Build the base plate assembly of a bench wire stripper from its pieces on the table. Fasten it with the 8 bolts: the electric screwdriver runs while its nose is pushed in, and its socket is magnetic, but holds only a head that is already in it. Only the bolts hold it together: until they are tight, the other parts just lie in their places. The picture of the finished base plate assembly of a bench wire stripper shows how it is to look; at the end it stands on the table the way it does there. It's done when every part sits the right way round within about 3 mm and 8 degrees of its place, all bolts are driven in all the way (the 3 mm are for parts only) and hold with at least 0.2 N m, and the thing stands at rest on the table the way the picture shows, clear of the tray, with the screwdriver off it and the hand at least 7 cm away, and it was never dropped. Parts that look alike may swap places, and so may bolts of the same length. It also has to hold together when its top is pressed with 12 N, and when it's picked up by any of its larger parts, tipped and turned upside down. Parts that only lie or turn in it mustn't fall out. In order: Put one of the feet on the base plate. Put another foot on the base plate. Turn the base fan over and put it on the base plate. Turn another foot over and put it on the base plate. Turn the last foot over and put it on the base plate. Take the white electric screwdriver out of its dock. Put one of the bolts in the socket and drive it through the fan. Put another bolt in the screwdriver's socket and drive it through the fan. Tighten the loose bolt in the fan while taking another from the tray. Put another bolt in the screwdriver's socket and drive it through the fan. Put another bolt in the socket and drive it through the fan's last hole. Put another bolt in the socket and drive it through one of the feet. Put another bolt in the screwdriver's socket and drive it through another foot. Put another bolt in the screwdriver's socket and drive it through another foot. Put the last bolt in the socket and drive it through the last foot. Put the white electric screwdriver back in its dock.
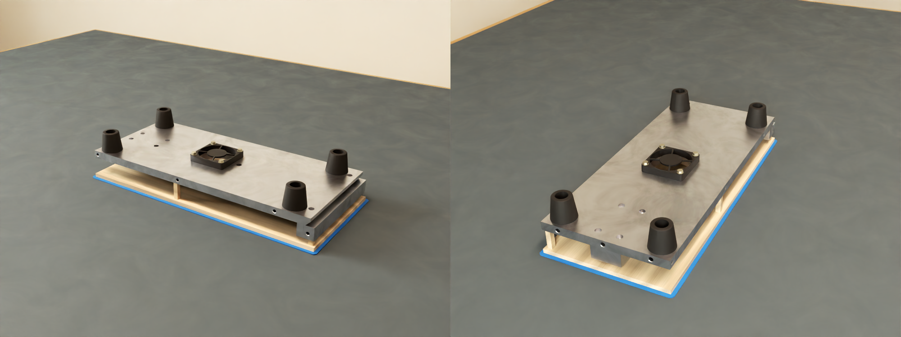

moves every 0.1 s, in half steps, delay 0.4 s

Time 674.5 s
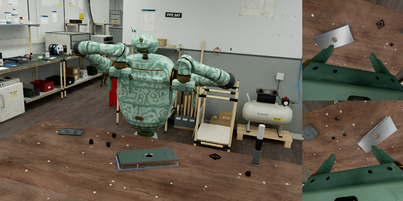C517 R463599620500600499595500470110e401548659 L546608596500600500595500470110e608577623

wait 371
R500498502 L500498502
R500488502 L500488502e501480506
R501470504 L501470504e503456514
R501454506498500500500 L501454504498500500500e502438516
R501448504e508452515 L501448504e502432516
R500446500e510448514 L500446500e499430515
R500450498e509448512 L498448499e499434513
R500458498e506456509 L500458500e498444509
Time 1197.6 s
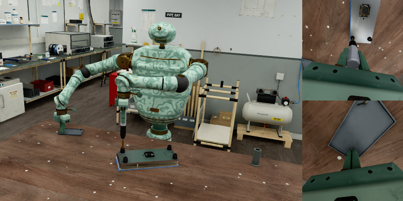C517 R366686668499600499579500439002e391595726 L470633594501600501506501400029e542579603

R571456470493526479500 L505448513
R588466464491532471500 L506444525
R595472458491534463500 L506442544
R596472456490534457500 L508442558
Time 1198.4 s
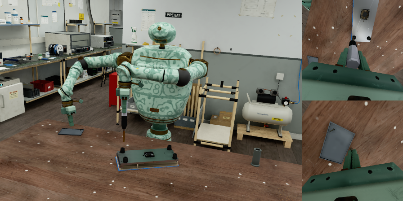C517 R386670659519598490559481422002e387581727 L471619599501600500506500400029e543570601

R593482459498530449500 L508468551
R593484461502528448500 L505480536
R597484460504526448500 L503494520
R599484458506522447500 L502502510
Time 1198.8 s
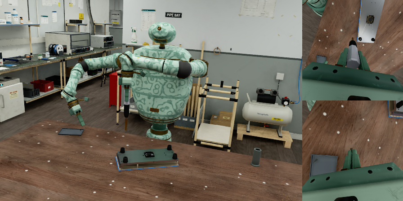C517 R407665650546586477528462412002e388586727 L473608613501600500506500400029e544560602

R596484456506520447500
R592488457508518447500
R589492460510516446500
R589494460512514448500
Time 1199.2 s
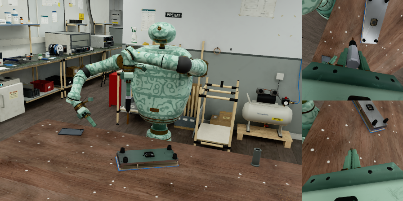C517 R427662642568565467494459409002e391597727 L474604621501600500506500400029e543555603

R587498460513512452500
R583498461514510457500
R578496467512506466500
R571492472511504477500e547546480
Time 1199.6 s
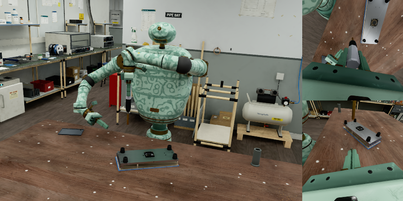C517 R446659633584537460468473409002e399613723 L474604622501600500506500400029e543555603

R559490480507502488500e543538490
R544490487503502495500 L500498502
R527490493
R514492497
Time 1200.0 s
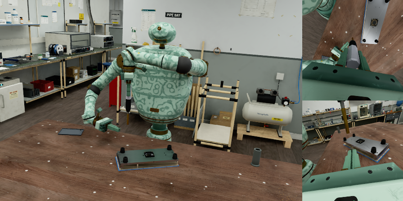C517 R464659625589513456457494410002e409626716 L474604622501600500506500400029e543555603

R506496501
R502498501
hold
hold
